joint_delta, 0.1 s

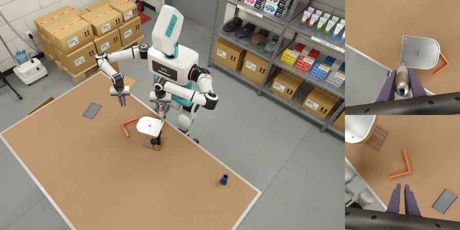R joints 86 45 -76 113 -88 101 -149, 410 -183 225, 0 -1 -100, 60 -80 0, 12. L joints 110 38 -85 113 -69 99 -73, 375 130 320, 0 0 -100, 50 -87 0, 33. Torso joints 371. Base. Camera 1201 757 1615, -51 -34 -79, -55 84 0

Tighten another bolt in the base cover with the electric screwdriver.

R500499500499500500500499 L498500499501498499499490
